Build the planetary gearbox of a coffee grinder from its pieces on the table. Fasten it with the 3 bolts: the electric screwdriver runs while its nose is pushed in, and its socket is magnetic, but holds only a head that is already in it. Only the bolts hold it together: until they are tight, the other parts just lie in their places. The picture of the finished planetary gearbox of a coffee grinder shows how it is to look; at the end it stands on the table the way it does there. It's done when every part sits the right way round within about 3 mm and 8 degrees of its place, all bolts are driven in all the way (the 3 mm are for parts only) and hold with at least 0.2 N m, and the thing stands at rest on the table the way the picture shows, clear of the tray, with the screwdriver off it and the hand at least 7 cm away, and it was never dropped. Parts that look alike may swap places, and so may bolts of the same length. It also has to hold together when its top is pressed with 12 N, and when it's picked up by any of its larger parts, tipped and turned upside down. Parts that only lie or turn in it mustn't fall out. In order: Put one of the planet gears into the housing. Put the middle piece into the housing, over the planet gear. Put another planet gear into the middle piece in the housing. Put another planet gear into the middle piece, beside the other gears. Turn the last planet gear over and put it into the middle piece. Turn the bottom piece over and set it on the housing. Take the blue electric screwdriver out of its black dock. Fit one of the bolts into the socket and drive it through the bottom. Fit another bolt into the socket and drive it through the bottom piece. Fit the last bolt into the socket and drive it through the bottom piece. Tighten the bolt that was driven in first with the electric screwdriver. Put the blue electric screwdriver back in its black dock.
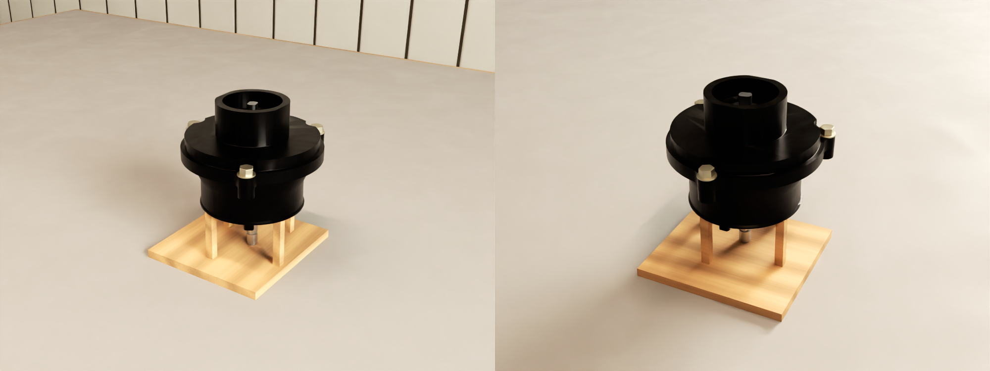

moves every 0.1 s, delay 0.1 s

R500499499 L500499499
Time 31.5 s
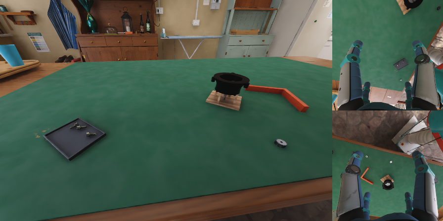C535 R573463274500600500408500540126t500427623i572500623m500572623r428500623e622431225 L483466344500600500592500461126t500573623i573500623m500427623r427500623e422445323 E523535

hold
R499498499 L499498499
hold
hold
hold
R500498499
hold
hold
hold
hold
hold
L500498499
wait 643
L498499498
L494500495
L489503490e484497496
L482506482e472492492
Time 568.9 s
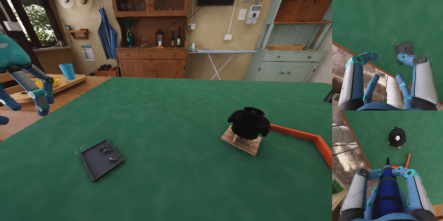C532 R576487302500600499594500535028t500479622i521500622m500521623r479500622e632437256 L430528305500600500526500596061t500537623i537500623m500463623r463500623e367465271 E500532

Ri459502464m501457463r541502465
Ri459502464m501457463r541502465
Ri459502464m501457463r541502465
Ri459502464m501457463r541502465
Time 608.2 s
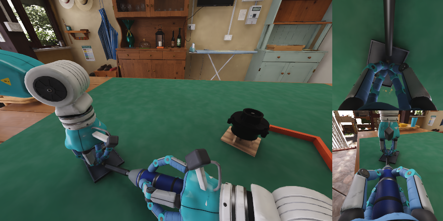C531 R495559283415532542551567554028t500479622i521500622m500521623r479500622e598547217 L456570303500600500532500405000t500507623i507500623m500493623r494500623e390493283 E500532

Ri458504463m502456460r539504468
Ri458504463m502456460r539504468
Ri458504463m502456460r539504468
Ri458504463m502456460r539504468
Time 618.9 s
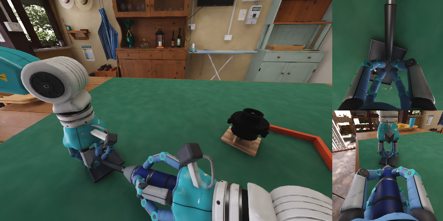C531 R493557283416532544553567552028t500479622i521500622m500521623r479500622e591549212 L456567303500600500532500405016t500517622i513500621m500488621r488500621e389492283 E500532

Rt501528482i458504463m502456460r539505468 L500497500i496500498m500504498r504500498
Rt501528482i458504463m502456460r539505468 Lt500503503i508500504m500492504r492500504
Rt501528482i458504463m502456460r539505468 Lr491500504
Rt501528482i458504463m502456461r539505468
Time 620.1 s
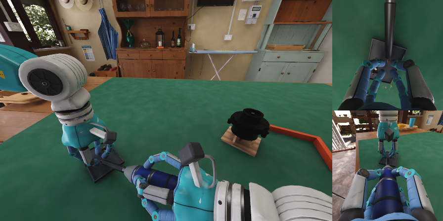C531 R493556283416532544553567552028t500479622i521500622m500521623r479500622e591549212 L456567303500600500532500405020t500517623i516500623m500483623r483500623e389492283 E500532

Rt501528482i458504463m502456460r539505468
Rt501528482i458504463m502456460r539505468
Rt501528482i458504463m502456460r539505468
Rt501528482i458504463m502456460r539505468
Rt501528482i458504463m502456460r539505468
Rt501528482i458504463m502456460r539505468
Rt501528482i458504463m502456460r539505468
Rt501528482i458504463m502456460r539505468
Rt501528482i458504463m502456460r539505468
Rt501528482i458504463m502456460r539505468
Rt501528482i458504463m502456460r539505468
Rt501528482i458504463m502456460r539505468
Rt501528482i458504463m502456460r539505468
Rt501528482i458504463m502456460r539505468
Rt501528482i458504463m502456460r539505468
Rt501528482i458504463m502456460r539505468
Rt501528482i458504463m502456460r539505468
Rt501528482i458504463m502456460r539505468
Rt501528482i458504463m502456460r539505468
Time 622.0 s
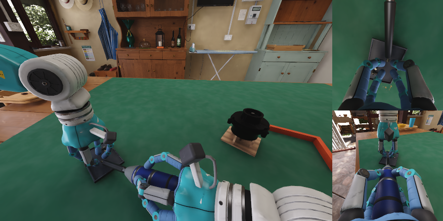C531 R493557283416532544553567552028t500479622i521500622m500521623r479500622e592549212 L456567303500600500532500405020t500517623i516500623m500483623r483500623e389492283 E500532

Rt501528482i458504463m502456460r539505468
Rt501528482i458504463m502456460r539505468
Rt501528482i458504463m502456460r539505468
Rt501528482i458504463m502456460r539505468
Rt501528482i458504463m502456460r539505468
Rt501528482i458504463m502456460r539505468
Rt501528482i458504463m502456460r539505468
Rt501528482i458504463m502456460r539505468
Rt501528482i458504463m502456460r539505468
Rt501528482i458504463m502456460r539505468
Rt501528482i458504463m502456460r539505468
Rt501528482i458504463m502456460r539505468
Rt501528482i458504463m502456460r539505468
Rt501528482i458504463m502456460r539505468
Rt501528482i458504463m502456460r539505468
Rt501528482i458504463m502456460r539505468
Rt501528482i458504463m502456460r539505468
Rt501528482i458504463m502456460r539505468
Rt501528482i458504463m502456460r539505468
Rt501528482i458504463m502456460r539505468
Rt501528482i458504463m502456460r539505468
Rt501528482i458504463m502456460r539505468
Rt501528482i458504463m502456460r539505468
Rt501528482i458504463m502456460r539505468
Rt501528482i458504463m502456460r539505468
Rt501528482i458504463m502456460r539505468
Rt501528482i458504463m502456460r539505468
Rt501528482i458504463m502456460r539505468
Rt501528482i458504463m502456460r539505468
Rt501528482i458504463m502456460r539505468
Rt501528482i458504463m502456460r539505468
Rt501528482i458504463m502456460r539505468
Rt501528482i458504463m502456460r539505468
Rt501528482i458504463m502456460r539505468
Rt501528482i458504463m502456460r539505468
Rt501528482i458504463m502456460r539505468
Rt501528482i458504463m502456460r539505468
Rt501528482i458504463m502456460r539505468
Rt501528482i458504463m502456460r539505468
Rt501528482i458504463m502456460r539505468
Rt501528482i458504463m502456460r539505468
Rt501528482i458504463m502456460r539505468
Rt501528482i458505463m502456460r539505468
Rt501528482i458505463m502456460r539505468
Ri458505463m502456460r539505468
Ri458505463m502456460r539505468
Ri458505463m502456460r539505468
Ri458505464m502456460r539505468
Ri458505464m502456460r539505468
Ri458505463m502456460r539505468
Ri458505463m502456460r539505468
Ri458505463m502456460r539505468
Ri458505464m502456460r539505468
Ri458505464m502456460r539505468
Ri458505464m502456460r539505468
Ri458505464m502456460r539505468
Ri458505464m502456460r539505468
Ri458505464m502456460r539505468
Ri458505464m502456460r539505468
Ri458505464m502456460r539505468
Ri458505464m502456460r539505468
Ri458505464m502456460r539505468
Ri458505464m502456460r539505468
Ri458505464m502456460r539505468
Ri458505464m502456460r539505468
Ri458505464m502456460r539505468
Ri458505464m502456460r539505468
Ri458505464m502456460r539505468
Ri458505464m502456460r539505468
Ri458505464m502456460r539505468
Ri458505464m502456460r539505468
Ri458505464m502456460r539505468
Ri458505464m502456460r539505468
Ri458505464m502456460r539505468
Ri458505464m502456460r539505468
Ri458505464m502456460r539505468
Ri458505464m502456460r539505468
Ri458505464m502456460r539505468
Ri458505464m502456460r539505468
Ri458505464m502456460r539505468
Ri458505464m502456460r539505468
Ri458505464m502456460r539505468
Ri458505464m502456460r539505468
Ri458505464m502456460r539505468
Ri458505464m502456460r539505468
Ri458505464m502456460r539505468
Ri458505464m502456460r539505468
Ri458505464m502456460r539505468
Ri458505464m502456460r539505468
Ri458505464m502456460r539505468
Ri458505464m502456460r539505468
Ri458505464m502456460r539505468
Ri458505464m502456460r539505468
Ri458505464m502456460r539505468
Ri458505464m502456460r539505468
Ri458505464m502456460r539505468
Ri458505464m502456460r539505468
Ri458505464m502456460r539505468
Ri458505464m502456460r539505468
R500497499i458505464m502456460r539505468
R503495498i458505464m502456460r539505468 L500496499
R506493496i458505464m502456460r539505468 L500494499
R511489493i458505464m502456460r539505468 L500491500
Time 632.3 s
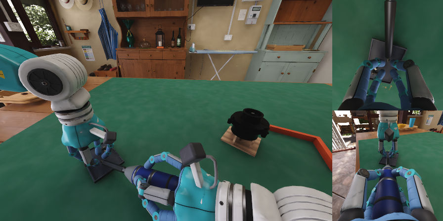C531 R493556283416532544553567552028t500479622i521500622m500521623r479500622e592549212 L455567303500600500532500405020t500517623i516500623m500483623r483500623e389492283 E500532

R516484493i458505464m502456460r539505468 L500489500
R520480498i458505464m502456460r539505468 L500490500
R521476505500500499500i458505464m502456460r539505468 L500492500
R519474516499500498500i458505464m502456460r539505468 L500494499
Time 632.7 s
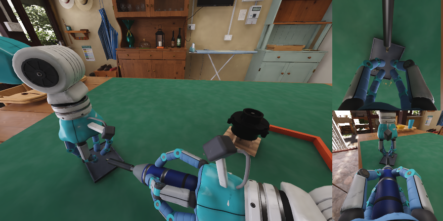C531 R500550281416532544553567552028t500479622i521500622m500521623r479500622e597547210 L456563303500600500532500405020t500517623i516500623m500483623r483500623e389490284 E500532

R517474525498500497500i458505464m502456460r539505468
R516475530498500497500i458505464m502456460r539505468
R517475532498500497500i458505464m502456460r539505468 L501498500500501500500
R517474533498500496500i458505464m502456460r539505468 L500498500500502500500
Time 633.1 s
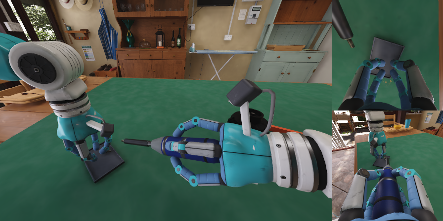C531 R508540291418537543556566550028t500479622i521500622m500521623r479500622e602546222 L455562303500600500532500405020t500517623i516500623m500483623r483500623e388489284 E500532

R518472534498500495500i458505464m502456460r539505468 L500499501500505500500
R519471533497500494500i458505464m502456460r539505468 L501498504501511500500
R522472531496500493500i458505464m502456460r539505468 L502497506501518500500
R524474530496501492500i458505464m502456460r539505468e510477540 L502497508500523500500
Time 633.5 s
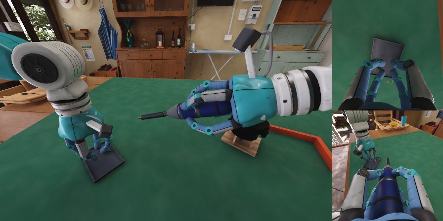C531 R516529306421545541561564548028t500479622i521500622m500521623r479500622e607539242 L456562304500600500523500403020t500517623i516500623m500483623r483500623e389489284 E500532

R524475530495501491500i458505464m502456460r539505468 L502497509500527500500
R525475528494500489500i458505464m502456460r539505468 L502496510500527500500
R528474526494500488500i458505464m502456459r539505468 L502497509500526500500
R530476523493501487500i458505464m502456459r539505468 L502499508500522500500
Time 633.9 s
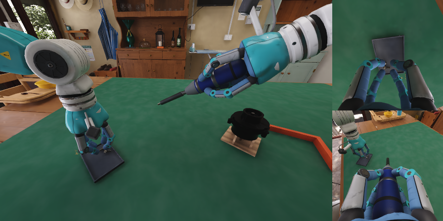C531 R527519319428559537570558542028t500479622i521500622m500521623r479500622e611527260 L457561308500600500484500401020t500517623i516500623m500483623r483500623e391486286 E500532

R532478519492501485500i458505464m502456460r539505468 L502501505500517500500
R535480517491500482500i458505464m502456460r539505468 L501502502500510500500
R537481515490500481500i458505464m502456460r539505468 L500501500501504500500
R536484510489501481500i458505464m502456460r539505468
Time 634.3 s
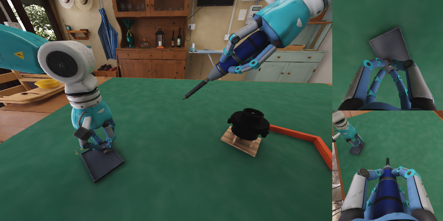C531 R542511329445578529582545536028t500480622i521500622m500521623r479500622e616509273 L457562311500600500459500409020t500517623i516500623m500483623r483500623e393485287 E500532

R536487505489501480500i458505464m502456460r539505468e509456515 L500499499500500500500
R535489501489501479500i458505464m502456460r539505468e511451510 L500498499
R534490500489501480500i458505464m502456459r539505468e509452507
R531492499490501481500i458505464m502456459r539505468e506458505
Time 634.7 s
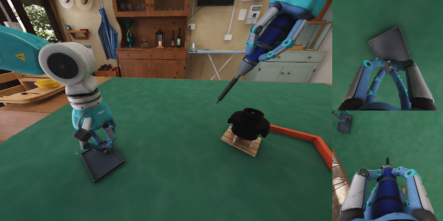C531 R558506331472595515593523528028t500479622i521500622m500521623r479500622e620490280 L457562311500600500458500409020t500517623i516500623m500483623r483500623e393485287 E500532

R527496499491501483500i458505464m502456460r539505468e503465504
R519501500494500487500i458505464m502456460r539505468e501474503
R512505500496500492500i458505464m502456460r539505468e500484501
R506505499498500496500i458505464m502456460r539505468e500491500
